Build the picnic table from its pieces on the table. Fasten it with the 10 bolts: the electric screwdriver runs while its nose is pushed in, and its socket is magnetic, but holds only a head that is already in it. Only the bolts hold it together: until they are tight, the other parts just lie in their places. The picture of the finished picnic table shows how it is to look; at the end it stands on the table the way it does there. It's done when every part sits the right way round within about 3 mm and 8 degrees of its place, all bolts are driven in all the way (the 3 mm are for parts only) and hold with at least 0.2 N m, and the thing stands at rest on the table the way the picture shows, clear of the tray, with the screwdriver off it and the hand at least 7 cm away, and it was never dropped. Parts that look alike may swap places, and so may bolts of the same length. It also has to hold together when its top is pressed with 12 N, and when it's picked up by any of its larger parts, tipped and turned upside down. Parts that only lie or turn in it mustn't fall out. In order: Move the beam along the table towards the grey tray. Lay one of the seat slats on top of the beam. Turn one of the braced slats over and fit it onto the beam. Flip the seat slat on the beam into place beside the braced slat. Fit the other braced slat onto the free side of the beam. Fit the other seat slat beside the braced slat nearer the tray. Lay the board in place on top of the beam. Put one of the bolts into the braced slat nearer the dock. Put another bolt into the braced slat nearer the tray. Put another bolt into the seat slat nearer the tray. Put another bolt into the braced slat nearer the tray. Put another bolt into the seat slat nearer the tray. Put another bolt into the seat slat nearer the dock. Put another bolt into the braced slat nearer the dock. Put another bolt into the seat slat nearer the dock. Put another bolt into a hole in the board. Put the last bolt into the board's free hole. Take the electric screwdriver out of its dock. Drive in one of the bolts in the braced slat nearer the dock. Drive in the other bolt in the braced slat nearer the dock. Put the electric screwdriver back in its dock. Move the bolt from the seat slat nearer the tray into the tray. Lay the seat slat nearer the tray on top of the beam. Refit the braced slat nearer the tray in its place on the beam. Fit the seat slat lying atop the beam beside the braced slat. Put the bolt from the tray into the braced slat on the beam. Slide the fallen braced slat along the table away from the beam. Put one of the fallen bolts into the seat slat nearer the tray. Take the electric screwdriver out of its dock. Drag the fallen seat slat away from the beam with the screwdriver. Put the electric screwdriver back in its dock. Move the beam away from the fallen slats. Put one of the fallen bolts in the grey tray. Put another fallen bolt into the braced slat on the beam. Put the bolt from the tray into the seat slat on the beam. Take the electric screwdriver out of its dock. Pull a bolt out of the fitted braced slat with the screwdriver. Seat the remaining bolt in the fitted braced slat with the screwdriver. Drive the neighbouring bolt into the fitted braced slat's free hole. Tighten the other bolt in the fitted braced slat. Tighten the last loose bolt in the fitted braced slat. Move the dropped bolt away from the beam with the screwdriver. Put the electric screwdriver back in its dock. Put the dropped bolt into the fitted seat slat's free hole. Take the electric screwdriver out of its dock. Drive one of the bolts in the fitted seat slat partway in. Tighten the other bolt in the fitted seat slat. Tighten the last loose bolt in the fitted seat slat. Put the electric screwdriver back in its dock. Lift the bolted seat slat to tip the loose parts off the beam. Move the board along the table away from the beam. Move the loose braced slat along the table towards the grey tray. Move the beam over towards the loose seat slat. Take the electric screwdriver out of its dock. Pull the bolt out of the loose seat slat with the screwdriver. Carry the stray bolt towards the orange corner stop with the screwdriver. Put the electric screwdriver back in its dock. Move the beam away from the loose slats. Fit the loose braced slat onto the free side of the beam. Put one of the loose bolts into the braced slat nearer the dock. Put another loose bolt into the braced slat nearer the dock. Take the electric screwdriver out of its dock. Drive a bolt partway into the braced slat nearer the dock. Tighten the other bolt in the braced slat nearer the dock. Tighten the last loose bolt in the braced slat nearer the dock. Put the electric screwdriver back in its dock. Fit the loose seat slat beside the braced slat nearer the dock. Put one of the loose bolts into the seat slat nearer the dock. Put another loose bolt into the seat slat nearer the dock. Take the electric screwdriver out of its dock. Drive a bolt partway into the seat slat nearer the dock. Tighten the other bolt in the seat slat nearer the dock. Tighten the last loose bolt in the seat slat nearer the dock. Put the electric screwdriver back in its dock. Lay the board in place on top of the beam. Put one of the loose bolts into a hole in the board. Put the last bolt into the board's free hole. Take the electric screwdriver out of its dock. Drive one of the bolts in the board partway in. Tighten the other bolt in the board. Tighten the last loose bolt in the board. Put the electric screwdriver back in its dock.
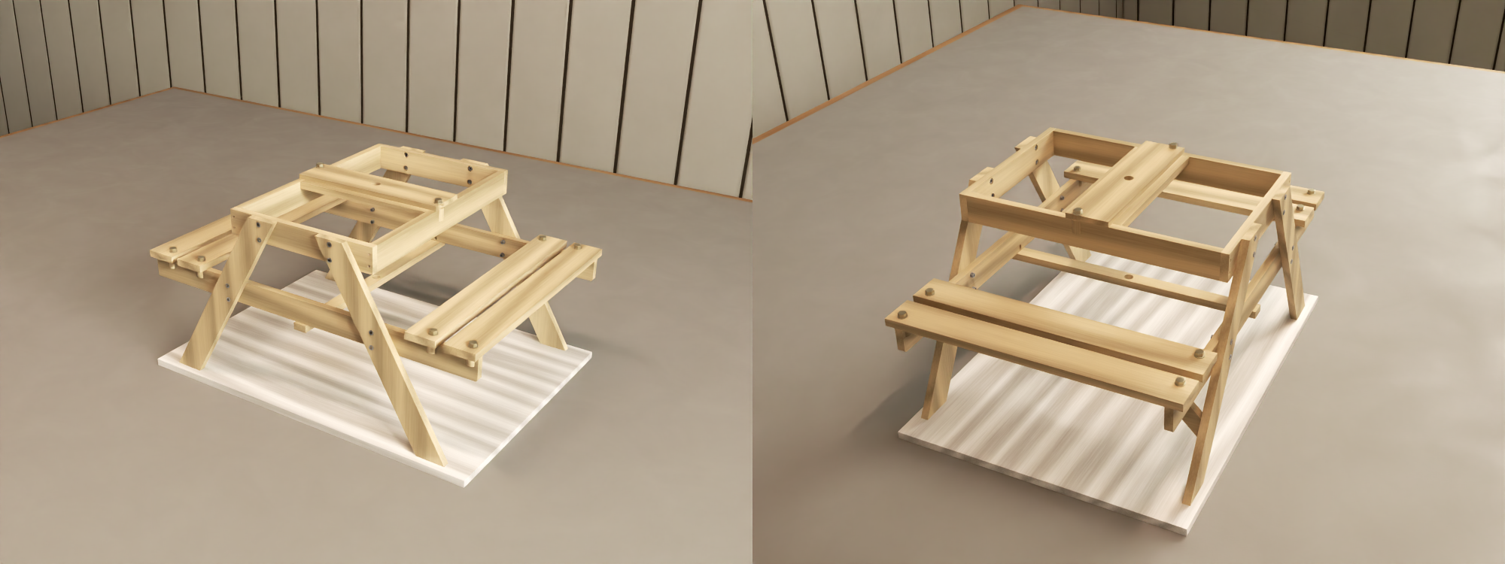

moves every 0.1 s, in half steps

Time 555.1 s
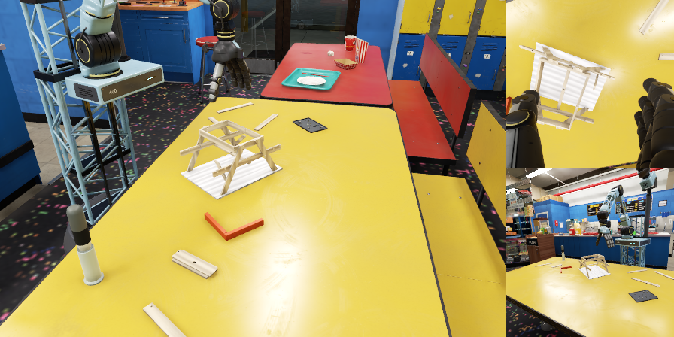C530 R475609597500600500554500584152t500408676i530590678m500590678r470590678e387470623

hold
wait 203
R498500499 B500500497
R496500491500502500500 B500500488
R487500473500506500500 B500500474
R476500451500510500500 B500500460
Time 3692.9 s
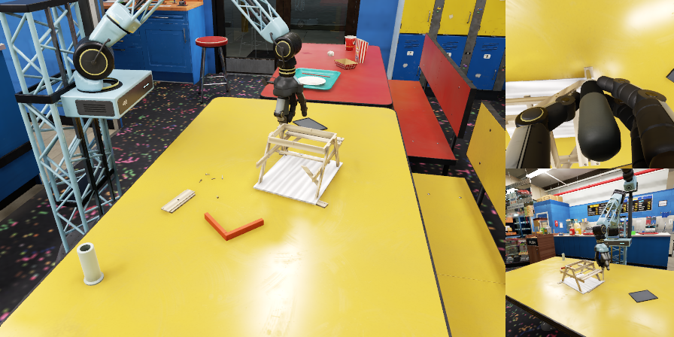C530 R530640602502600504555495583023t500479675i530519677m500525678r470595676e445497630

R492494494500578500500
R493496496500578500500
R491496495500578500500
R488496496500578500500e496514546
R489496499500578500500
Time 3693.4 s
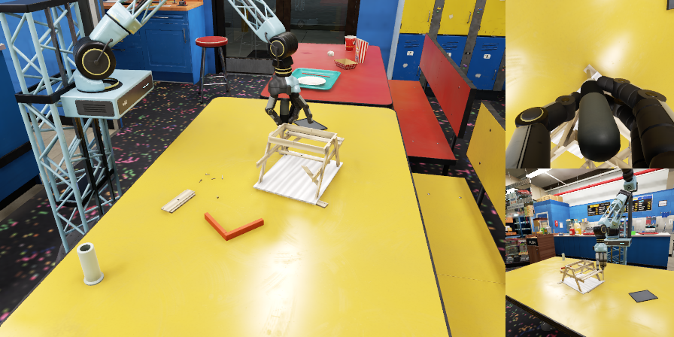C530 R527640601505600501598495517023t500479675i530519677m500525678r470595676e444500642

R491496500500576500500
R496496500500540500500
R502496501500482500500e502498492
R505496498500444500500
R508496498502432501500
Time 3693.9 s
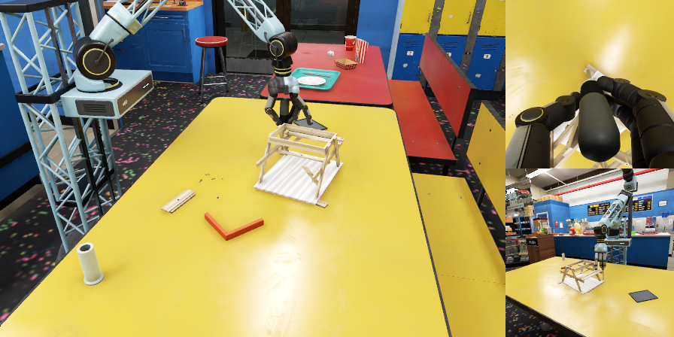C530 R528640601505600501598495517023t500479675i530519677m500525678r470595676e444501644

R507496499502432501500e503490461
R508496502500434500500
R506496506500434500500
R504496505501434498500
R504496505503434499500e502490467
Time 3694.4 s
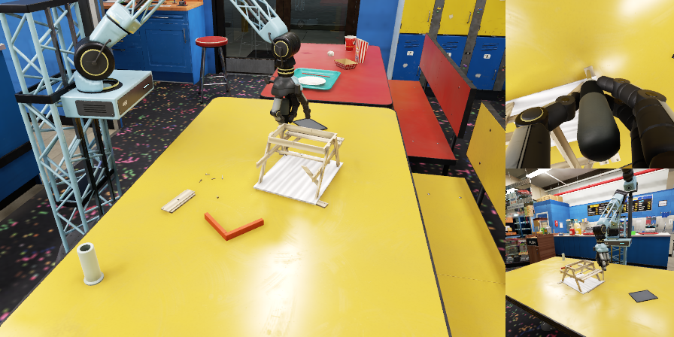C530 R529640601503600504569495572023t500479675i530519677m500525678r470595676e444498634

R504494505502434501500
R503496504500452500500
R502496501500480500500
hold
hold
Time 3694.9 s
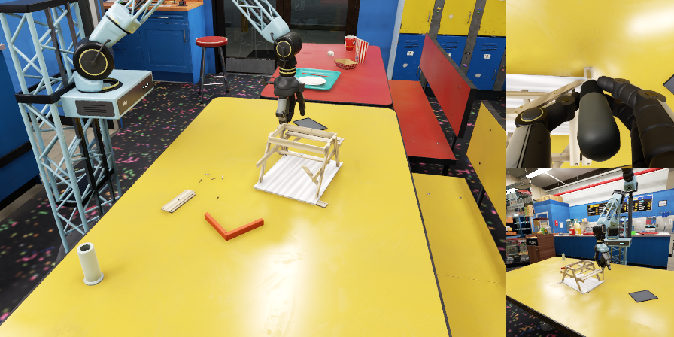C530 R530640602502600504546495589023t500479675i530519677m500525678r470595676e445497630

hold
hold
hold
hold
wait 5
R499496502500496500500
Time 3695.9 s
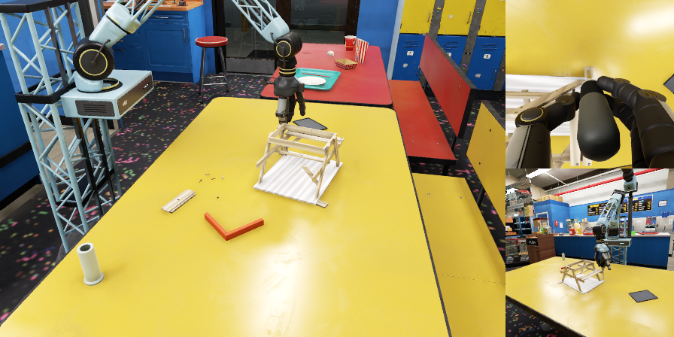C530 R530640602502600504546495589023t500479675i530519677m500525678r470595676e445497630

R500496504500470500500
R502496505502442501500
R503494506502430501500
R501494507500428500500e503496474
R500496509500426500500
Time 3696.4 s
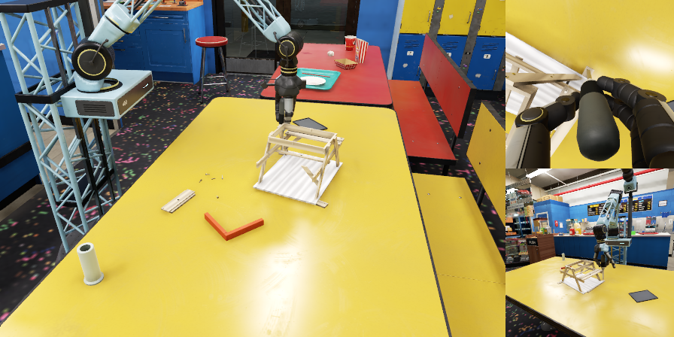C530 R530640604499600505491495600023t500479675i530519677m500525678r470595676e445496624

R498498508502426501500
R497496505502428501500e501496473
R497494505500434500500
R498496504500484500500
R501496494500544500500
